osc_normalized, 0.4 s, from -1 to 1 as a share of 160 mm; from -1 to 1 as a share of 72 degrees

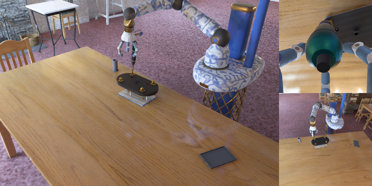R 397 -434 269, 1 -9 -100, 66 75 -6, 70, tips 0 -43 146, 37 21 146, -37 21 146. Base. Camera 1393 694 933, -59 -60 -54, -72 70 0

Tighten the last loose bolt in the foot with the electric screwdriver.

[-0.143, 0.032, -0.004, 0.000, 0.000, 0.000, 0.00, 0.000, 0.000, 0.000, 0.000, 0.000, 0.000, 0.000, 0.000, 0.000, 0.000, 0.000, 0.000]
